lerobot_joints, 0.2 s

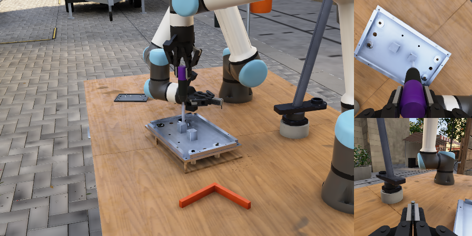R joints 0 22 127 61 45 2, 255 -115 872, -71 71 -3, 71 71 0, 2. L joints 42 11 92 103 90 87, 388 -57 1016, 1 0 -100, 71 -71 1, 31. Camera 708 1235 1393, -21 -90 -38, -97 24 -4
{"right_j1.pos": 0.1, "right_j2.pos": 22.3, "right_j3.pos": 126.9, "right_j4.pos": 61.4, "right_j5.pos": 45.0, "right_j6.pos": 1.5, "right_grip.pos": 2, "left_j1.pos": 42.2, "left_j2.pos": 10.9, "left_j3.pos": 91.6, "left_j4.pos": 102.6, "left_j5.pos": 90.4, "left_j6.pos": 87.1, "left_grip.pos": 36}

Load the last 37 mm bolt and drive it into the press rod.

{"right_j1.pos": 0.1, "right_j2.pos": 22.2, "right_j3.pos": 126.9, "right_j4.pos": 61.5, "right_j5.pos": 45.0, "right_j6.pos": 1.6, "right_grip.pos": 0, "left_j1.pos": 43.6, "left_j2.pos": 9.8, "left_j3.pos": 91.0, "left_j4.pos": 100.8, "left_j5.pos": 89.9, "left_j6.pos": 88.4, "left_grip.pos": 0}
